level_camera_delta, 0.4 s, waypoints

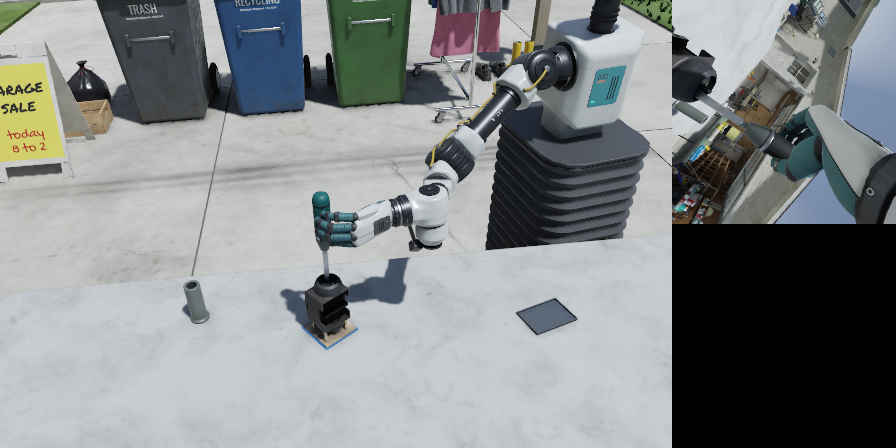R -63 693 972, -92 2 38, -38 4 -92, 30, tips 15 23 124, 21 68 125, 4 68 124, -13 67 121, -28 65 110. Base. Camera 1750, -3 58 81, 100 6 0

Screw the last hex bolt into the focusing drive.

R499504500500500499485t502533488i499485496m501488495r500495499l500501500 B500500500
